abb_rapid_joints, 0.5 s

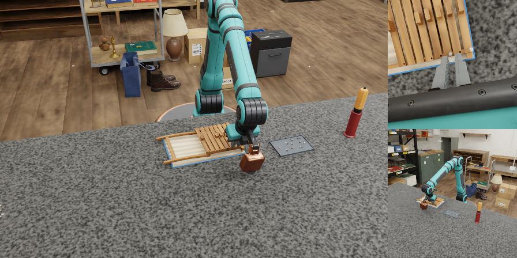R joints 24 13 102 -3 90 -7, 603 -254 56, -42 12 -90, 27 96 0, 11. Base. Camera 1378 -929 855, -69 43 -58, 53 85 0
MoveAbsJ [23.9,12.6,102.2,-3.1,90.3,-7.4], vmax, fine, tool0;
g_MoveTo 11.0;
Set_base [0.0,0.0,0.0];

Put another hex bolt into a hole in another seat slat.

MoveAbsJ [16.1,3.6,110.0,0.1,67.5,-6.7], vmax, fine, tool0;
g_MoveTo 14.8;
